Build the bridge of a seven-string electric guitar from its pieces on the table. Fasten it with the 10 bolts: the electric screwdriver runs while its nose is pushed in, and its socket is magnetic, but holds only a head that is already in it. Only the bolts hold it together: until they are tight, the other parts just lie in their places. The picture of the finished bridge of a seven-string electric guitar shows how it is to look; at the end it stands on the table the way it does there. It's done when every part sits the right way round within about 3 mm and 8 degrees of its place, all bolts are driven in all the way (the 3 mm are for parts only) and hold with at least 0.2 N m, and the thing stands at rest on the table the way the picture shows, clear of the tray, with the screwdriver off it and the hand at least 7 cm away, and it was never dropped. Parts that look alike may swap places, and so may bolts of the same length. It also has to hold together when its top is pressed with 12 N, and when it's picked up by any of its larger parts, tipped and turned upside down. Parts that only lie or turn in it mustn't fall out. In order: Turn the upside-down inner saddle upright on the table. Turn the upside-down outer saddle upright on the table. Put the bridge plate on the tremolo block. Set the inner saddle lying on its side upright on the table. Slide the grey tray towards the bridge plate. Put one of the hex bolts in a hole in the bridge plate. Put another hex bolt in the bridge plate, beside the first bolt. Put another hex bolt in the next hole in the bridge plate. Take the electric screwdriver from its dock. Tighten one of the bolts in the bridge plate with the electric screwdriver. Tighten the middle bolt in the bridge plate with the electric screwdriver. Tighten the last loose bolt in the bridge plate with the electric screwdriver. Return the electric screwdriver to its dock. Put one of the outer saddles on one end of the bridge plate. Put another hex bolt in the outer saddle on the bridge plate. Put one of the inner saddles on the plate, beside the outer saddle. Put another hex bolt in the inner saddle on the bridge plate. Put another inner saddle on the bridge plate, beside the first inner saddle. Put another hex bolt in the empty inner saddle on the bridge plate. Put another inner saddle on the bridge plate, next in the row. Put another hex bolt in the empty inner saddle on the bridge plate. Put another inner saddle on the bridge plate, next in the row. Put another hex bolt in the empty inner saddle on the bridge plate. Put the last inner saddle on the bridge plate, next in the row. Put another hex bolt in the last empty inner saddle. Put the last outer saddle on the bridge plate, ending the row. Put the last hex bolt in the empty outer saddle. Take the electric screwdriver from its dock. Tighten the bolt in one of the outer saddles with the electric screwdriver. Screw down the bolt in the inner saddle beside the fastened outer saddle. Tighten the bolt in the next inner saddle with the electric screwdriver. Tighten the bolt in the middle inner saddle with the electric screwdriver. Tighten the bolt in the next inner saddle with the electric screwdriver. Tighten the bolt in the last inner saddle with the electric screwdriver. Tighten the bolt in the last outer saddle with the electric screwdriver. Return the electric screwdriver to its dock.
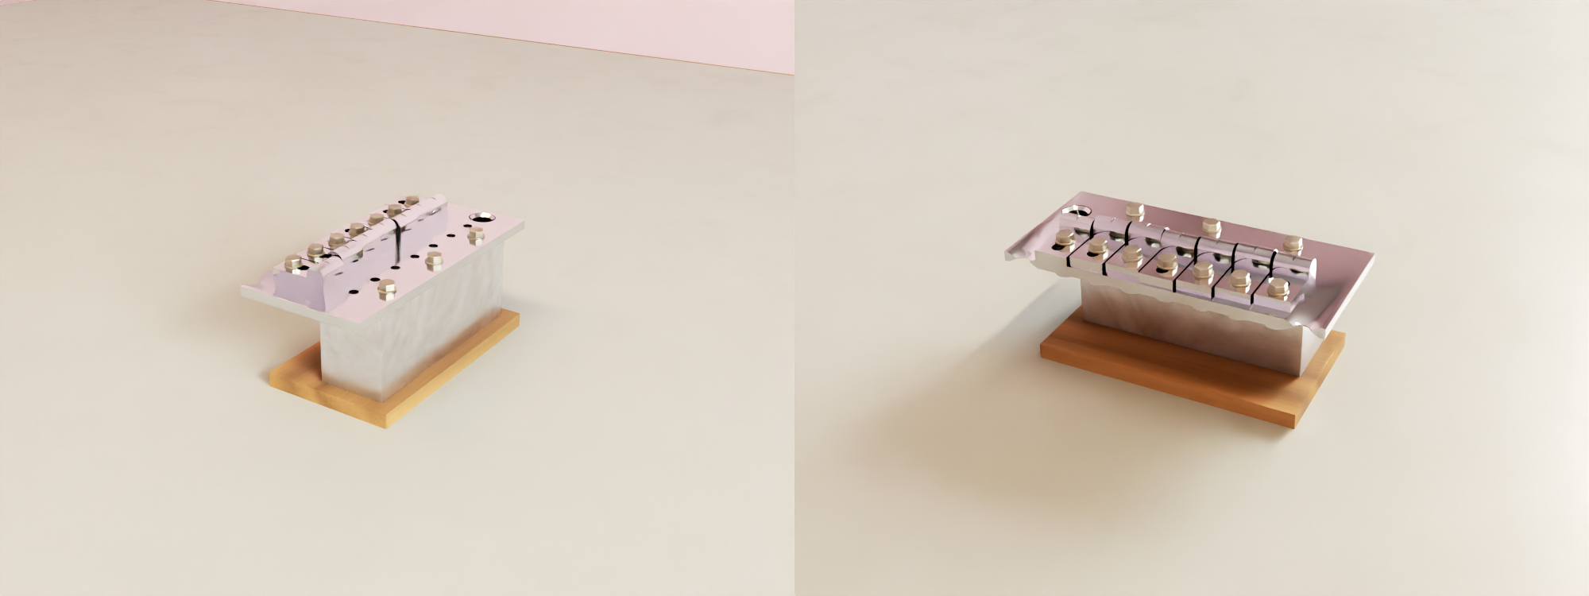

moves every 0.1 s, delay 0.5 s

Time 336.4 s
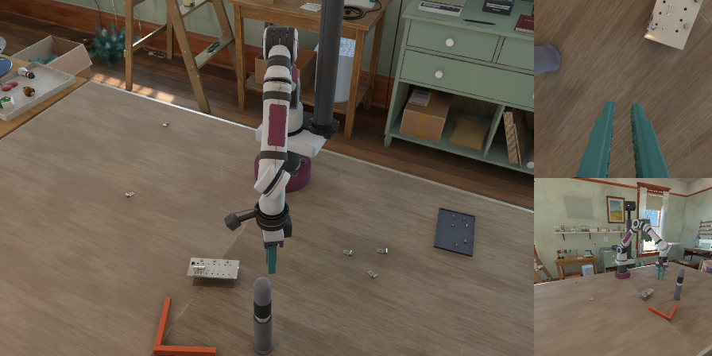C542 R498717413499600496487503599017

R554503510501492499500
R551503513500492499500
R551503515500492498500
R552503517500492498500
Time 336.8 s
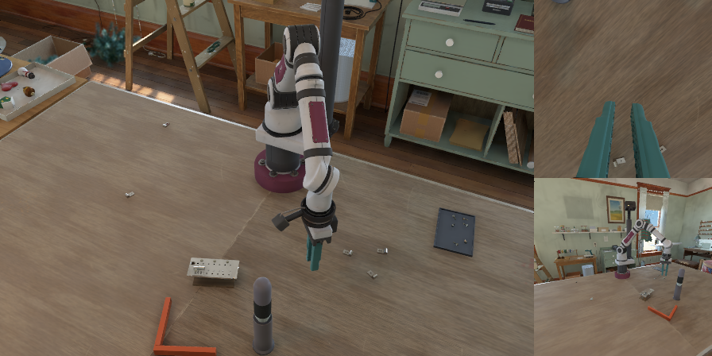C542 R524716414500600497474503597017

R551504519500492499500
R551505520500492499500
R550505522500493499500
R549505524500493498500
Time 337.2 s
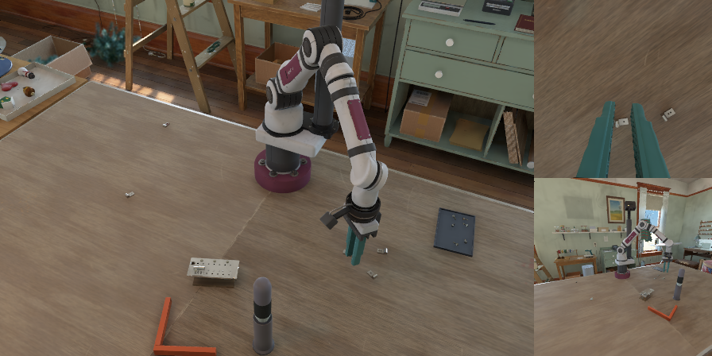C542 R547717418500600498463502593017

R548507527500492498500
R547508528500493498500
R545509529500493499500
R544510531500493499500
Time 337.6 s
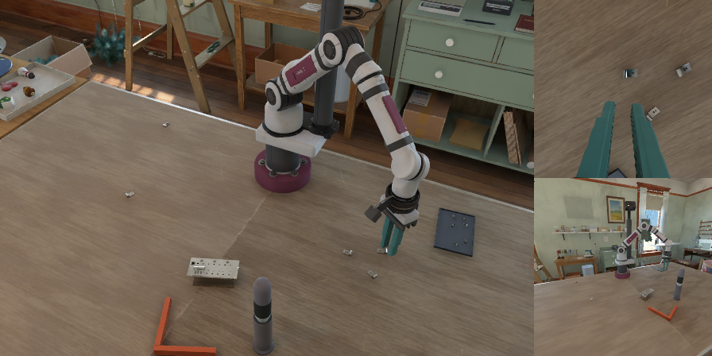C542 R569718426500600497452502588017

R545511532500493498500
R545512533500494498500
R540513534501494498500
R534514532501494499500
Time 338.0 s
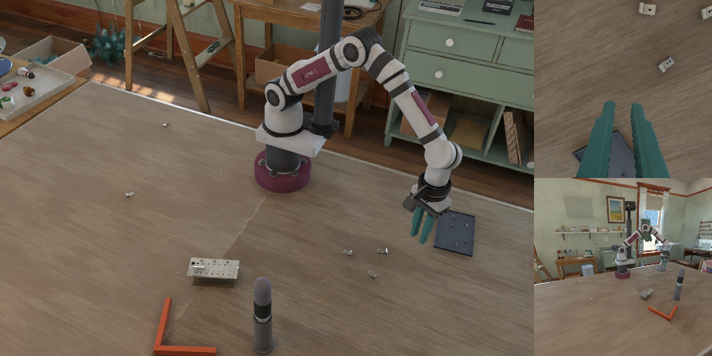C542 R590721437501600497443503582017

R526516526501495499500
R519517520501496500500
R511515511
R506512505
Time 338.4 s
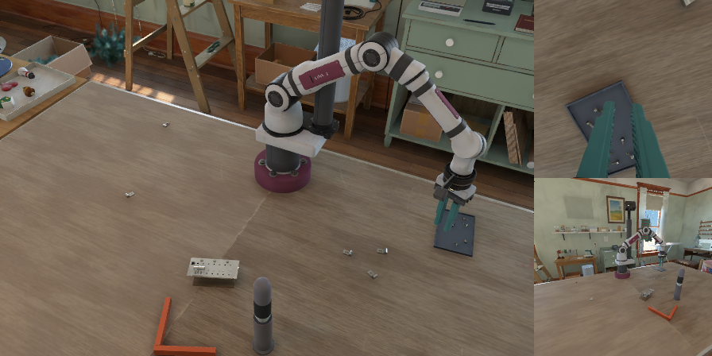C542 R609726451502600497435504576017

hold
R501502500
hold
hold
